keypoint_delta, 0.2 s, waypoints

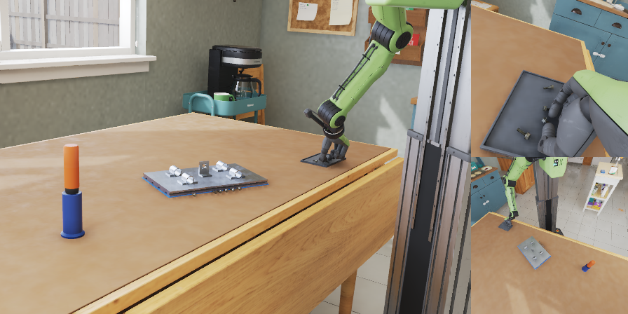R 325 461 1778, -20 96 20, 68 -1 73, 4, tips 18 33 106, 18 61 108, 6 43 74, -10 40 66. Base. Camera 466, 1 25 97, 100 -5 0

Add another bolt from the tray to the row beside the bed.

R500504500497500497503500504t500500500i500501500m500500500r500500500
